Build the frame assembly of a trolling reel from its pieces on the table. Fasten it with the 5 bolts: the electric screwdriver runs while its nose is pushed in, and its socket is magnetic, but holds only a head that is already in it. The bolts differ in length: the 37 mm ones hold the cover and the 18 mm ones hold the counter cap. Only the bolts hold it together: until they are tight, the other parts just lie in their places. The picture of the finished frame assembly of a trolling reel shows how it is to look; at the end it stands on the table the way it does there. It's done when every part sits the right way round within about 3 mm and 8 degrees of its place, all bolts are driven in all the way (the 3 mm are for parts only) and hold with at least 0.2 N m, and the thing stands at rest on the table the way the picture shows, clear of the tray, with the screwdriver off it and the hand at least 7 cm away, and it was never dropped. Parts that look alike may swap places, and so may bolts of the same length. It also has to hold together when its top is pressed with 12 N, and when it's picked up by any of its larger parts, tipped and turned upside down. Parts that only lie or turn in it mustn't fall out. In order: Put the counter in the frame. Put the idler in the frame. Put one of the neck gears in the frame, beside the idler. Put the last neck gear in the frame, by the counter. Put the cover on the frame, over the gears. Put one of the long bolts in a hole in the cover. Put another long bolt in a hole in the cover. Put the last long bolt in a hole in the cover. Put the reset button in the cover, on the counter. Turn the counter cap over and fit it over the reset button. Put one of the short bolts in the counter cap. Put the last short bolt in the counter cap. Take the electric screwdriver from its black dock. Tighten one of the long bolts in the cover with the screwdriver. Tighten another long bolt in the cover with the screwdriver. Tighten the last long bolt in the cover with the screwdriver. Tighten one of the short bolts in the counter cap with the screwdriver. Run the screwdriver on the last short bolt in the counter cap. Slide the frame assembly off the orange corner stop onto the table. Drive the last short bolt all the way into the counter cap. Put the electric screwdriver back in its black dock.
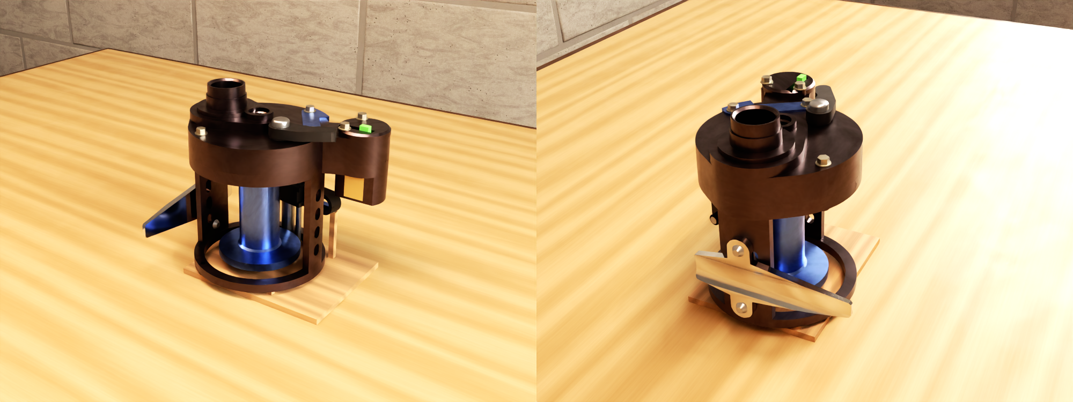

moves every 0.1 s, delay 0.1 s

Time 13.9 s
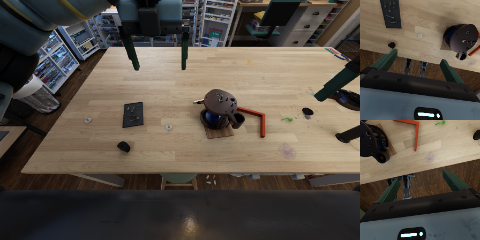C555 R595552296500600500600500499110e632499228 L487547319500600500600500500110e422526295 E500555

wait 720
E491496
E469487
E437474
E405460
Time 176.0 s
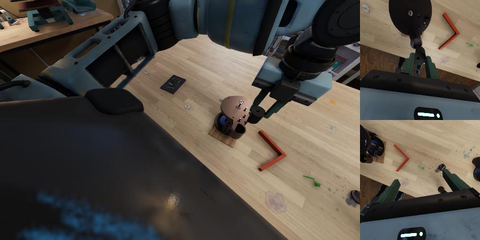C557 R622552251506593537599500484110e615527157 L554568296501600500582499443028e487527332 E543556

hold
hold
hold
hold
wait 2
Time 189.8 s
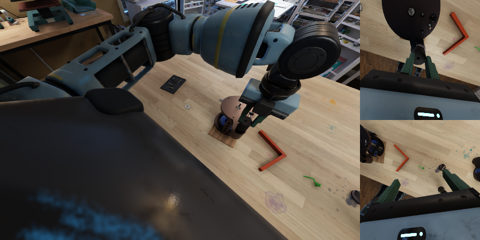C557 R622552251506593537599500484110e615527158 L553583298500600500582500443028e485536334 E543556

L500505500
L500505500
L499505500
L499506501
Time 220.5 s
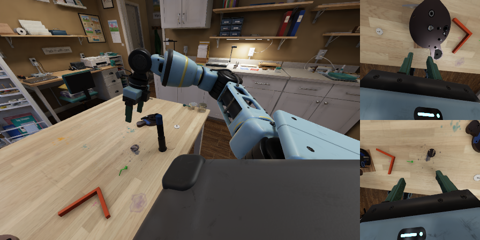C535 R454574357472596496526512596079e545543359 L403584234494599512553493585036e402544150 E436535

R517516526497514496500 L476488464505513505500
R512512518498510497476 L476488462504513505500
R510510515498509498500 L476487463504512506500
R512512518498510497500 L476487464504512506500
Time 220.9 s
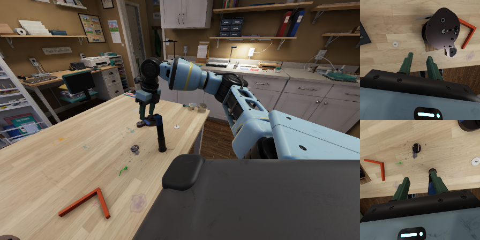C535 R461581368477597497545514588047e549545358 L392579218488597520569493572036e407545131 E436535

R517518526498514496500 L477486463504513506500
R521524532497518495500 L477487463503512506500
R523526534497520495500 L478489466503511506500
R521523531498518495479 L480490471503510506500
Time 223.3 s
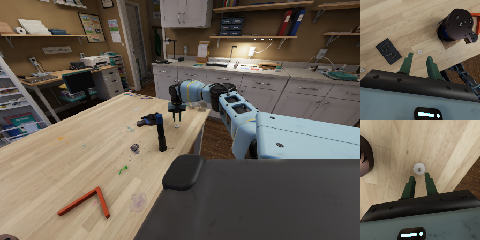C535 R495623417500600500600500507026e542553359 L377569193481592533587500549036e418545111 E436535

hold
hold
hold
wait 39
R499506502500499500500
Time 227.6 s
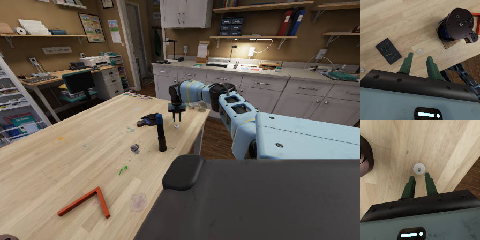C535 R495623417500600499600500507026e542553359 L376569193482593533587500549036e419545111 E436535

R498512503500497500500
R498515502
R499515501500499501500
R501514501
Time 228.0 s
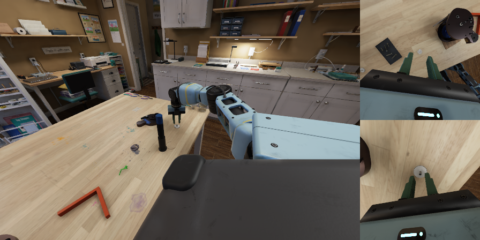C535 R494629418500600499599500510026e539556359 L376569193482593533587500549036e419545111 E436535

R501513500500499500500
R499511500
R499510500
R499506500
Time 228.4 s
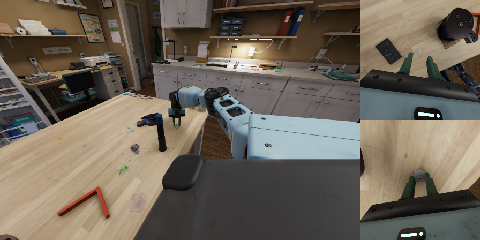C535 R494634418500600499599500511026e538558359 L376569193482593533587500549036e419545111 E436535

hold
hold
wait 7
R500500500500500500474
hold
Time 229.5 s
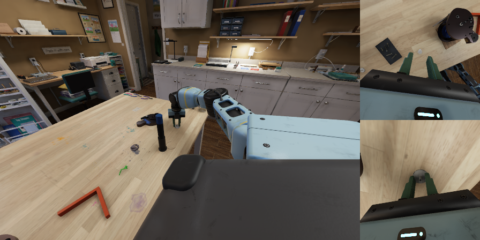C535 R494634418500600499599500511026e538558359 L376569193482593533587500549036e419545111 E436535

hold
hold
R500500500
hold
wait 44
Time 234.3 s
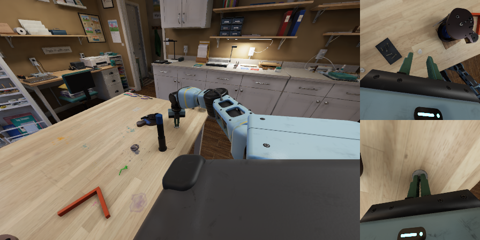C535 R494634418500600499599500511006e538558359 L376569193482593533587500549036e419545111 E436535

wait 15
E501500
E514501
E539504
E571508
E602512
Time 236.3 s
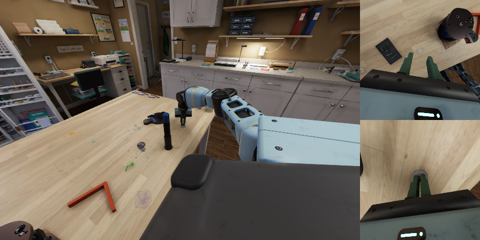C536 R521634417500600499600500497006e555558352 L373569210486593535593500537036e404545123 E444535

E627515
E645517
E653518
E651518
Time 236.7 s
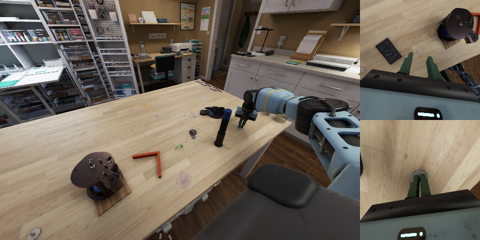C540 R625632373500600499581500442006e617556299 L386567283508593537598500478036e363543194 E478539

E639516
E618514
E589511
E555507
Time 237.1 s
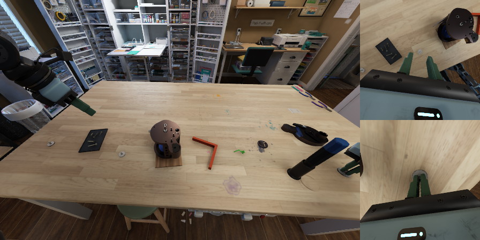C543 R683630286499600500539500408006e638554227 L433566334526593527572500431036e366541270 E509543

hold
hold
hold
hold
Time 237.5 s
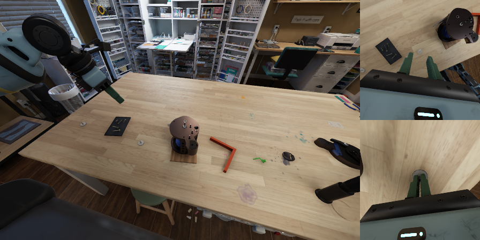C544 R688630268499600500530500405006e638554214 L444565340529593524565500424036e371541283 E515544

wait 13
R500495499
R500485499
R497475501
R490467505500498500500
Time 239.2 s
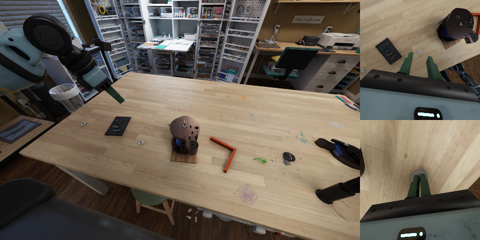C544 R688626268499600500530500405006e638552212 L444565340529593524565500424036e371541283 E515544

R482463507500497500500
R475463509500496500500
R471463510500495500500
R470463510499494501500
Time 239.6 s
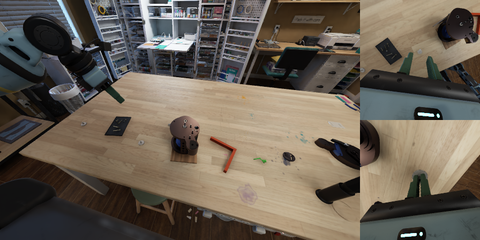C544 R679610271500600500535500406006e639546205 L444565340529593524565500424036e371541283 E515544

R470462510499494501500
R471463511500495501500
R471463512500495500500
R471463513500494500500e499488506
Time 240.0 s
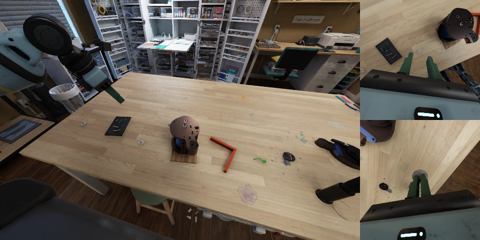C544 R666593276500600500543500410006e639543204 L444565340529593524565500424036e371541283 E515544

R470463512500494501500
R469464512500494501500
R469467512499494500500
R468467513500494500500
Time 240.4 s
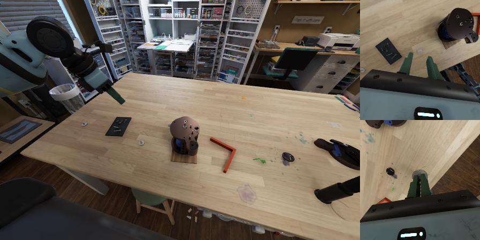C544 R653578282500600500551500414006e639539209 L444567340529593524565500424036e371541283 E515544

R466469513500493500500e496486515
R464471514500493500500 Le501503501
R462474515500493501500
R461477515500493501500e492487520
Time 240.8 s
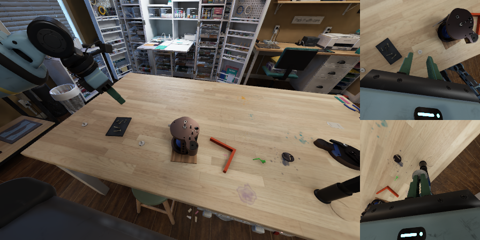C544 R638565288500600500559500420006e637534216 L444567340529593524565500424036e371542283 E515544

R459478516500492500500 Le500499500
R458481515500492500500e491488522
R457483516500492501500e489488523
R458489515499492501500e487485522
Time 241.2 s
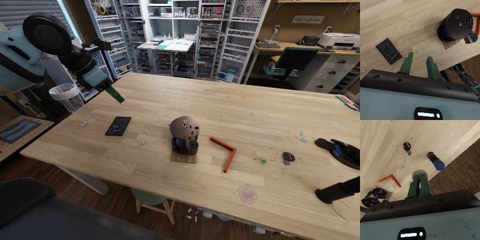C544 R620555294500600500568500427006e632527225 L444566340529593525565500424036e371542283 E515544

R457484516500492500500
R455487516500492500500
R455491517500492500500
R455493518500492500500e481488525
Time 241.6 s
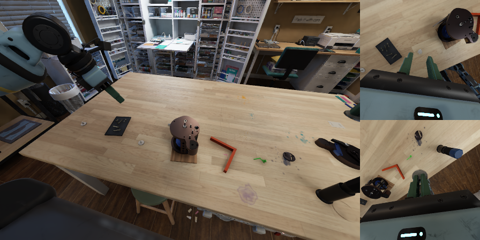C544 R600549301500600499577500436006e625520236 L444565340529593524565500424036e371541283 E515544

R455495518500491501500
R455497518501491501500
R455500517501491500500
R455500517500492500500e473493525
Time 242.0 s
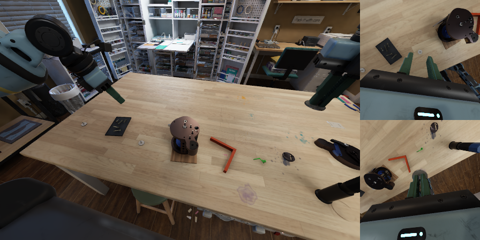C544 R580548310500600500585500447006e615517248 L444566340529593524565500424036e371542283 E515544

R454503517500492500500
R454508517501492500500
R455512517501492500500
R457516517500492501500e471503522
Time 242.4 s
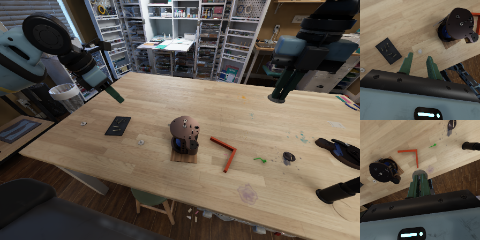C544 R560549317500600500591500458006e602516259 L444565340529593524565500424036e371541283 E515544

R459519516500492501500 Le499497499
R461524515500492500500
R463527513501493500500
R465531512501494500500
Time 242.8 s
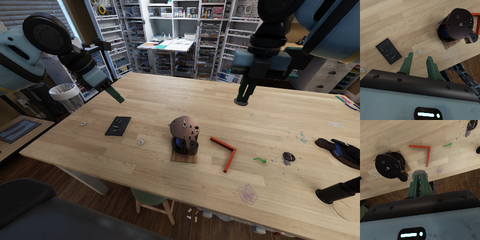C544 R540560325500600499595500470006e590520268 L444565340529593524565500424036e371541283 E515544

R465530512500493500500
R465531512500493500500
R466532513501494500500 L500500500
R467533513501494500500
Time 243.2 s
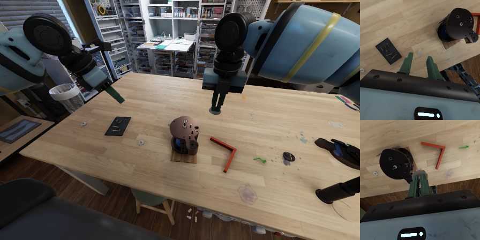C544 R527572329500600499598500479006e578527275 L444565340529593524565500424036e371541283 E515544

R469532512500494501500
R472531511500494501500
R478528509501495500500
R488523506
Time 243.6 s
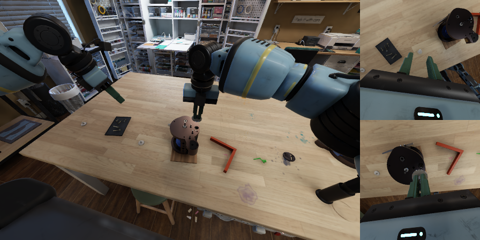C544 R514586335499600499599500488006e565536279 L444565340529593524565500424036e371541283 E515544

R496515502
R499507500
hold
hold
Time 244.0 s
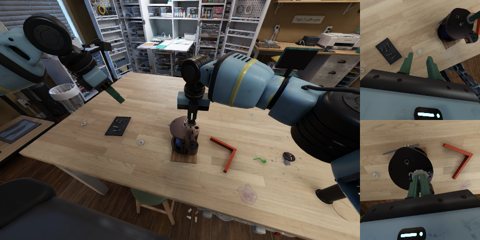C544 R512592336500600500599500489006e564538279 L444565340529593524565500424036e371541283 E515544

hold
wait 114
R500501501499501500500
R500503501499502500500
R500504500499502499500
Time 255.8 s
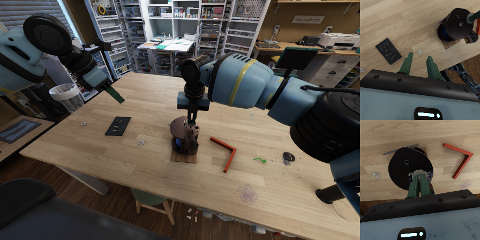C544 R512592336500600499599500487006e563538279 L444565340529593524565500424036e371541283 E515544

R500503500
R500503500
R500505501
R501505501
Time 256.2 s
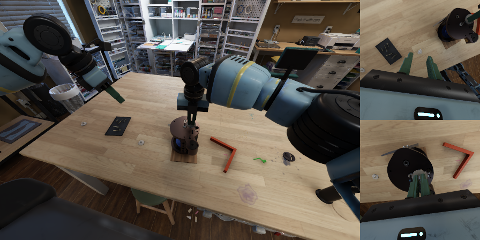C544 R512594336500600499599499487006e563539279 L444565340529593524565500424036e371541283 E515544

R501505500
R501506500
R502506500
R501505500
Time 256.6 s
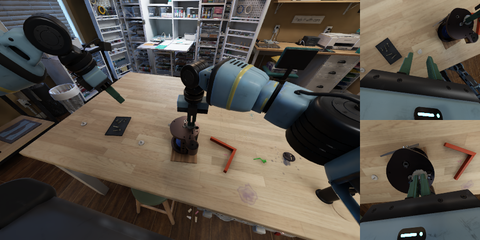C544 R512596336500600499599500487006e563540279 L444565340529593524565500424036e371541283 E515544

hold
R501502500500499500500
R501501500500497500500
R501501500500499500500
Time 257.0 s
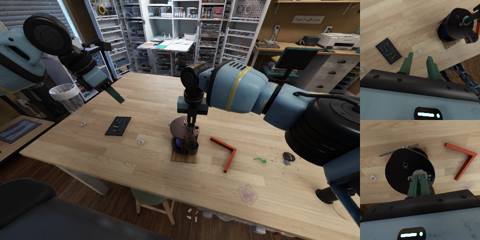C544 R512597336500600499599500488006e563541279 L444565340529593524565500424036e371541283 E515544

R501501500500502500500
R501501500500504500500
R501500500500504499500
hold
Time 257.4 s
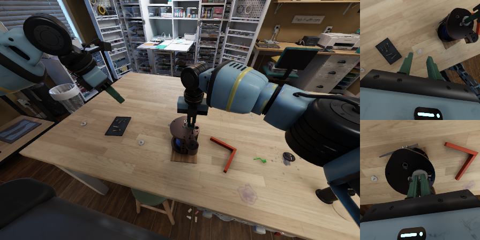C544 R512597336500600499599500484007e563541279 L444565340529593524565500424036e371541283 E515544

R502500501500498500500
R502500501500496500500
R501500500500496500500
hold
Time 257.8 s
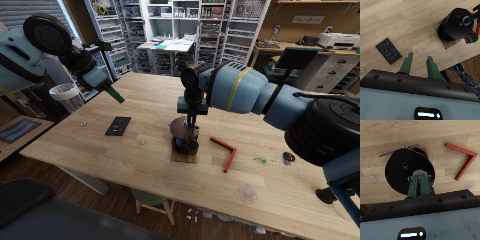C544 R512597336500600499599500488006e563541280 L444565340529593524565500424036e371541283 E515544

R501500500500502500500
R501500500500504500500
R501500500500504500500
hold
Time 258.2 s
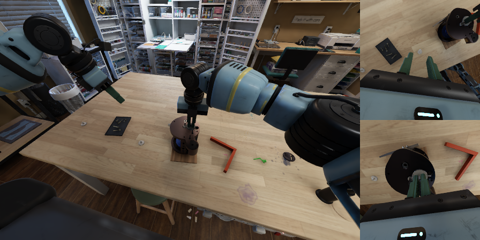C544 R512597336500600499599500484007e563541279 L444565340529593524565500424036e371541283 E515544

R501501501500498499500
R501502501
R500503500
hold
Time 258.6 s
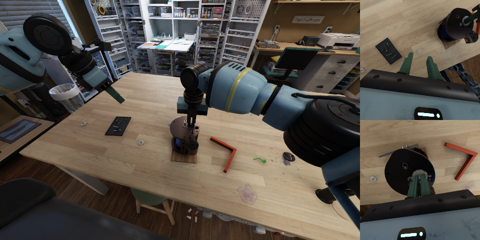C544 R512598336501600499599499486006e563542280 L444565340529593524565500424036e371541283 E515544

hold
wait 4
R500501500500500500514
R500501500500500500509
hold
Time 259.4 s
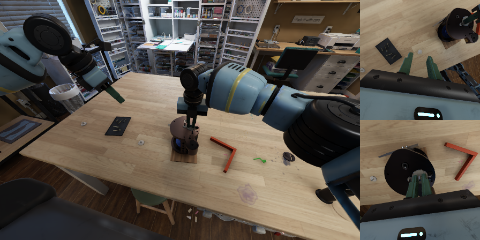C544 R512598336501600499599499486018e563542280 L444565340529593524565500424036e371541283 E515544

hold
hold
hold
R500496500e501494500
R500489500 Le500500500
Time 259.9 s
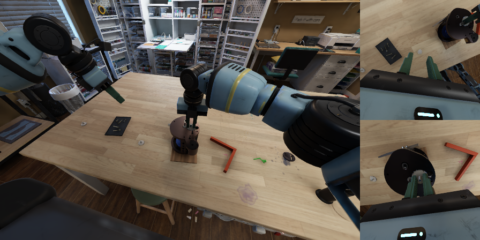C544 R511597336500600499599499486015e563539279 L444564340529593524565500424036e371540283 E515544

R500481500
R500473500
R500478499
R500478501
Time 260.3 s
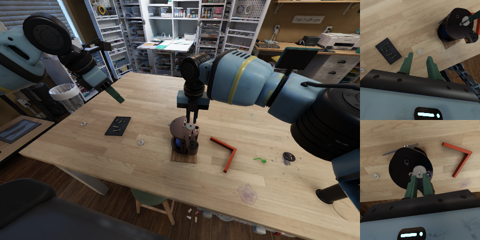C544 R512588336500600499599499486015e562535279 L444565340529593524565500424036e371540283 E515544

R500486501
hold
R500499500
hold
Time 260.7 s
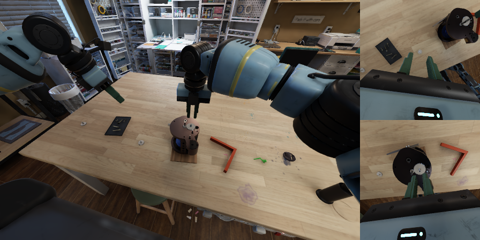C544 R512584336501600499599499486015e562533279 L444565340529593524565500424036e371540283 E515544

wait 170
R502500499 L500501500500500500503
R510498496501498501500 L501509500499500501500
R519496493503496501500 L502519499498500503496
R531495490504495501500 L505529498496501505500
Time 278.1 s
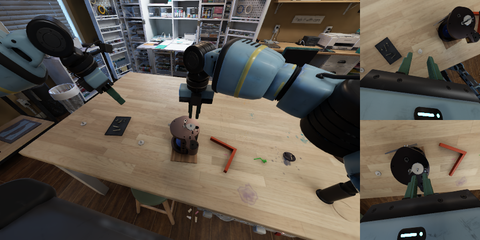C544 R516583334500600501599500489015e569532278 L444569340527594523565500424033e372541283 E515544

R539494487505494502500 L506536497495501506496
R543492485505493502500 L505540498495500507500
R544491484505493502500 L505541498495500507500
R544491483505493501500e549496476 L504543497494501506500
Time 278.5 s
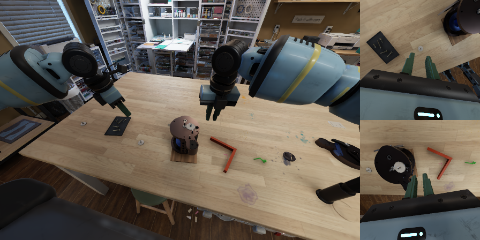C544 R534580328496600509600504499015e592532270 L447586339517597515564500424029e375546287 E515544

R544492484505493501500 L504544497494501506497
R544491484505493501500 L505545497494500507507
R544493483505493501500 L505545497494500507500
R544490483506493501500e538499465 L504541497495501507500
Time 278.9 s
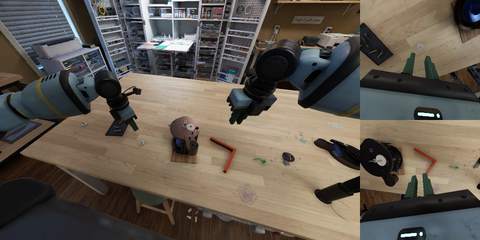C544 R553577321493598517599505510015e611533258 L449607338508600506564499423026e381553292 E515544

R543490483506493500500 L503536497496501506500e513510510
R543489483506493500500 L502527498497500504500
R543488483506493500500 L502516500498500503500
R544493483505493500500 L501511499
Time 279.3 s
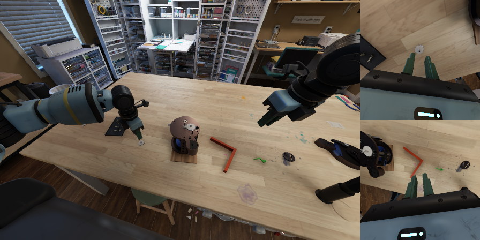C544 R572572313491596526598504522015e626533240 L450619337501600500563500423026e386556296 E515544

R544490484506493500500
R542491484505494500500 L499500500
R537492485505494500500
R528493489504495500500
